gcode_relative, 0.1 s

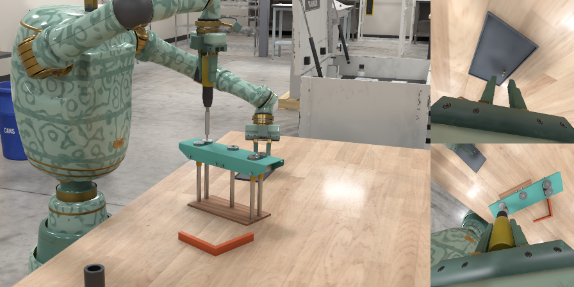R 437 -5 361, 0 0 -100, 82 -57 0, 34. L 522 273 47, 10 -39 -92, 96 27 0, 26. Base. Camera 1033 -1606 635, -32 91 -26, 94 34 1

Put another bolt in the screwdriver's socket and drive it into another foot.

T1 G91 G1 X0.0 Y0.0 Z-1.6 A0.0 B0.0 C0.0 S24.0
